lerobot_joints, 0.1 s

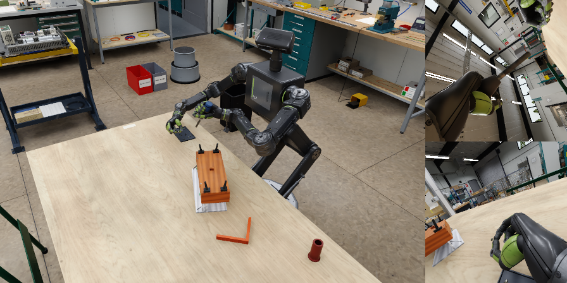R joints 6 50 -16 89 131 -38 -22, 486 -239 70, 8 92 -39, 98 1 22, 0, tips 18 40 106, 19 52 108, 7 45 63, -10 43 56, -22 42 51. L joints 71 20 -99 124 -37 -75 15, 466 -69 270, 99 8 8, -6 97 -26, 0, tips 16 -43 124, 17 -53 123, 6 -42 79, -10 -38 76, -23 -36 73. Torso joints 367. Base. Camera 1193 1204 1103, -45 -69 -56, -84 54 2
{"right_j1.pos": 6.3, "right_j2.pos": 49.5, "right_j3.pos": -16.2, "right_j4.pos": 89.3, "right_j5.pos": 131.2, "right_j6.pos": -38.1, "right_j7.pos": -22.3, "right_grip.pos": 0, "right_thumb_x.pos": 17.9, "right_thumb_y.pos": 39.5, "right_thumb_z.pos": 105.9, "right_index_x.pos": 19.3, "right_index_y.pos": 51.7, "right_index_z.pos": 107.6, "right_middle_x.pos": 6.8, "right_middle_y.pos": 44.7, "right_middle_z.pos": 62.9, "right_ring_x.pos": -10.1, "right_ring_y.pos": 43.1, "right_ring_z.pos": 55.9, "right_little_x.pos": -21.9, "right_little_y.pos": 41.6, "right_little_z.pos": 50.7, "left_j1.pos": 71.3, "left_j2.pos": 19.8, "left_j3.pos": -99.2, "left_j4.pos": 124.1, "left_j5.pos": -37.3, "left_j6.pos": -75.1, "left_j7.pos": 15.5, "left_grip.pos": 0, "left_thumb_x.pos": 15.6, "left_thumb_y.pos": -43.0, "left_thumb_z.pos": 123.8, "left_index_x.pos": 16.8, "left_index_y.pos": -52.8, "left_index_z.pos": 123.2, "left_middle_x.pos": 5.9, "left_middle_y.pos": -42.2, "left_middle_z.pos": 78.9, "left_ring_x.pos": -9.6, "left_ring_y.pos": -38.2, "left_ring_z.pos": 75.7, "left_little_x.pos": -22.5, "left_little_y.pos": -36.5, "left_little_z.pos": 73.2, "t1.pos": 367.2, "forward.pos": 0.0, "left.pos": 0.0, "turn_left.pos": 0.0}

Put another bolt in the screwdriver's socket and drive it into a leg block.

{"right_j1.pos": 1.7, "right_j2.pos": 44.7, "right_j3.pos": -13.5, "right_j4.pos": 93.3, "right_j5.pos": 134.8, "right_j6.pos": -38.0, "right_j7.pos": -23.6, "right_grip.pos": 0, "right_thumb_x.pos": 18.1, "right_thumb_y.pos": 43.0, "right_thumb_z.pos": 104.1, "right_index_x.pos": 19.9, "right_index_y.pos": 47.9, "right_index_z.pos": 105.3, "right_middle_x.pos": 6.8, "right_middle_y.pos": 45.1, "right_middle_z.pos": 63.6, "right_ring_x.pos": -10.2, "right_ring_y.pos": 43.3, "right_ring_z.pos": 55.7, "right_little_x.pos": -21.5, "right_little_y.pos": 41.6, "right_little_z.pos": 50.6, "left_j1.pos": 69.6, "left_j2.pos": 15.7, "left_j3.pos": -99.6, "left_j4.pos": 120.8, "left_j5.pos": -38.6, "left_j6.pos": -76.0, "left_j7.pos": 17.0, "left_grip.pos": 0, "left_thumb_x.pos": 16.7, "left_thumb_y.pos": -55.9, "left_thumb_z.pos": 118.9, "left_index_x.pos": 18.8, "left_index_y.pos": -40.9, "left_index_z.pos": 117.8, "left_middle_x.pos": 5.9, "left_middle_y.pos": -43.3, "left_middle_z.pos": 73.9, "left_ring_x.pos": -9.7, "left_ring_y.pos": -40.5, "left_ring_z.pos": 65.8, "left_little_x.pos": -20.7, "left_little_y.pos": -38.8, "left_little_z.pos": 59.6, "t1.pos": 366.8, "forward.pos": 0.0, "left.pos": 0.1, "turn_left.pos": 0.0}
